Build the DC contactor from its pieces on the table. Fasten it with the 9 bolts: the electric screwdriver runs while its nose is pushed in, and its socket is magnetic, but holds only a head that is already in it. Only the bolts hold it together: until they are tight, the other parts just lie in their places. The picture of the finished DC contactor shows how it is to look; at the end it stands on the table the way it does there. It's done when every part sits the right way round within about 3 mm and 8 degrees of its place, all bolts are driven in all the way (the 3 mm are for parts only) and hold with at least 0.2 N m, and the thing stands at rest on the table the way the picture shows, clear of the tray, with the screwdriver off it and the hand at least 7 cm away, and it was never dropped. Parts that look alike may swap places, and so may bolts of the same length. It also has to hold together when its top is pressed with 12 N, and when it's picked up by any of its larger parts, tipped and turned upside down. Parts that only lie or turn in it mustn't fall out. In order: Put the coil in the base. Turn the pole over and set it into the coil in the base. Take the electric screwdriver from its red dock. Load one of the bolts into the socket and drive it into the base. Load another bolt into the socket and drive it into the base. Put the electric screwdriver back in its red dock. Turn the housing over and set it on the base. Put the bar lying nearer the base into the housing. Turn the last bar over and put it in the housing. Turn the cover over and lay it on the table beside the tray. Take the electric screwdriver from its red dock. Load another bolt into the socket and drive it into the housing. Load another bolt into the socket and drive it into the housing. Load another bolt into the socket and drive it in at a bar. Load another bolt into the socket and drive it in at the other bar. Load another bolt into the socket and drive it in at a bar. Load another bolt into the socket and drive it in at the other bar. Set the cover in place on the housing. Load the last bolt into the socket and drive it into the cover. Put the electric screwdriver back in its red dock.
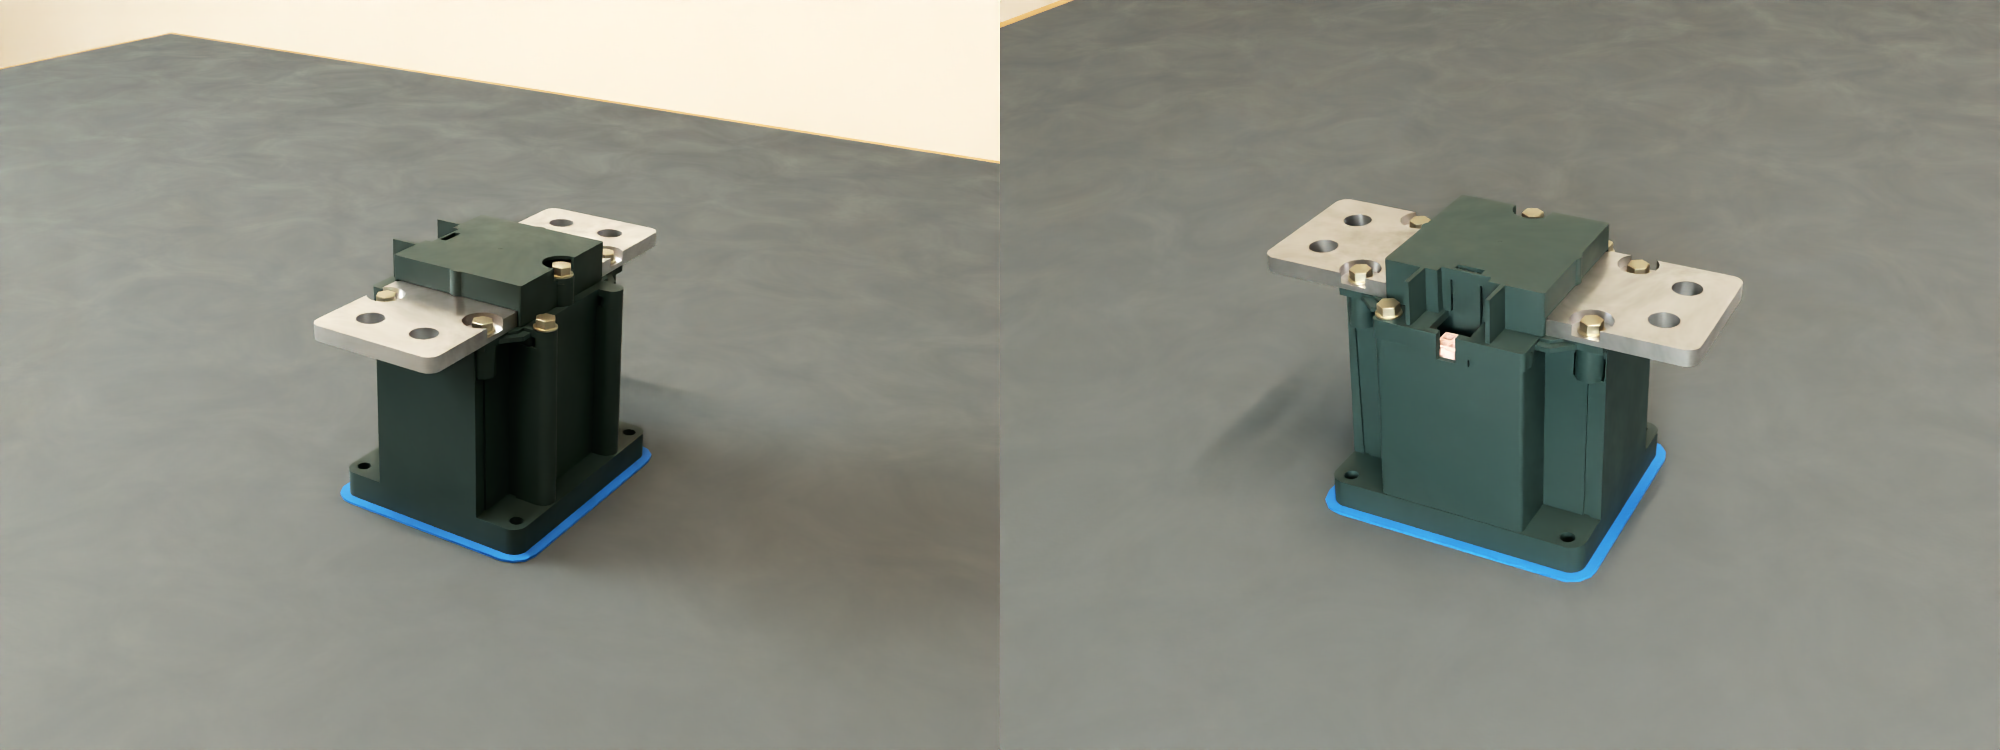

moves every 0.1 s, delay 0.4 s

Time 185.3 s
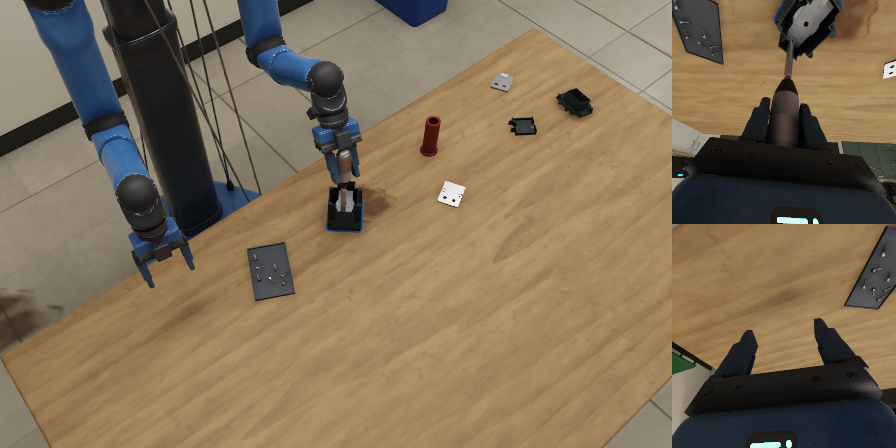C554 R410807436510598482587500549080e369773514 L504793490518589458592500540039e456772578

hold
hold
hold
hold
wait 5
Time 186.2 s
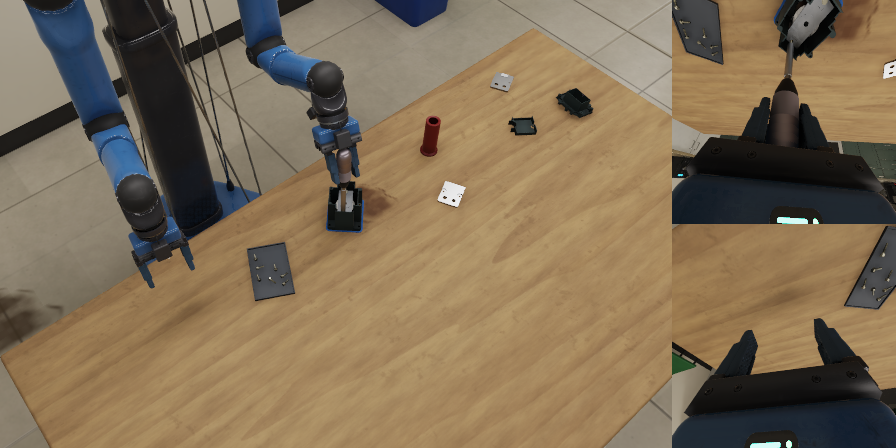C554 R410807436510598482587500549080e369773514 L504793490518589458592500540039e456772578

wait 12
L500499500
hold
L501499500
hold
L500499501
L500500501
hold
L500500500
L500500500
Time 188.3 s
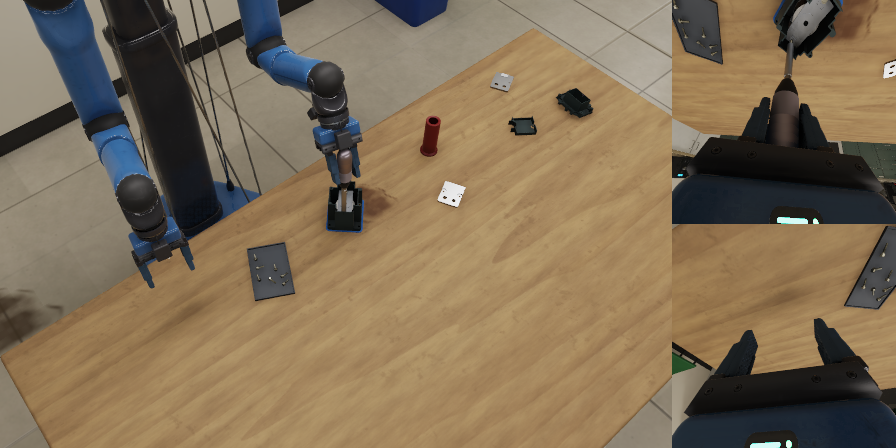C554 R410807436510598482587500549080e369773514 L504793490518589458592500540039e456772577

L499500500
L499501500
L500501500
L500501500
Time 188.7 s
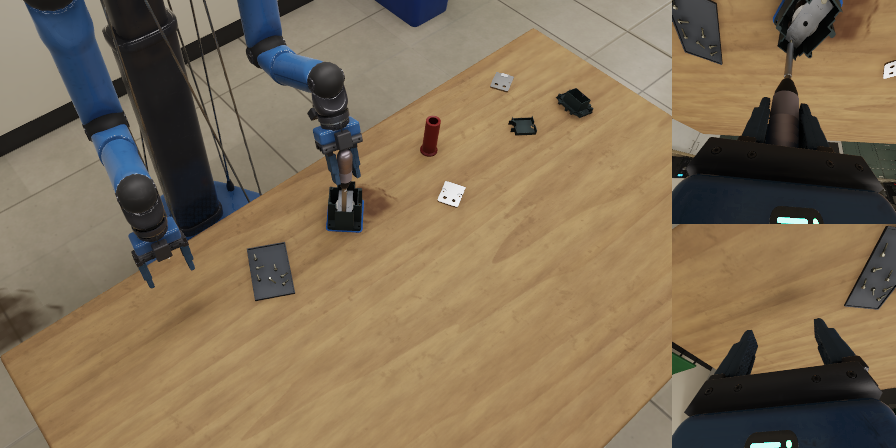C554 R410807436510598482587500549080e369773514 L505793490518589458592500540039e456772577

hold
hold
hold
hold
